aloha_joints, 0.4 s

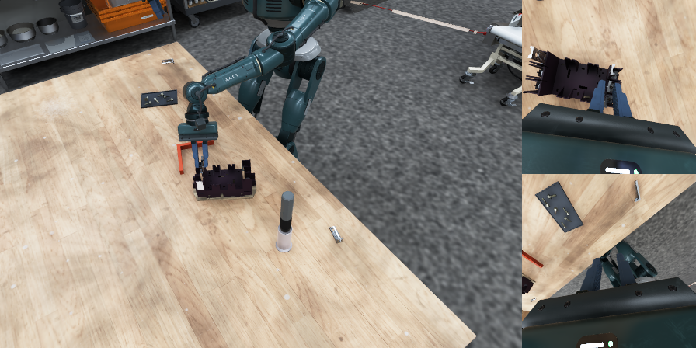R joints 100 81 -82 116 -65 105 90, 326 -337 1048, -17 20 -97, -77 -64 0, 28. L joints 80 7 -88 31 55 -71 71, 715 216 880, 38 33 -87, 64 -77 -1, 15. Torso joints 379. Base. Camera 1196 805 1654, -53 -40 -75, -60 80 0
[1.402, 0.128, -1.535, 0.541, 0.967, -1.238, 1.232, 0.14, 1.744, 1.418, -1.439, 2.024, -1.140, 1.836, 1.577, 0.25, 0.379, 0.000, 0.000, 0.000]

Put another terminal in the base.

[1.416, 0.157, -1.529, 0.600, 0.965, -1.263, 1.252, 0.14, 1.744, 1.418, -1.439, 2.024, -1.140, 1.835, 1.577, 0.25, 0.379, 0.000, 0.000, 0.000]
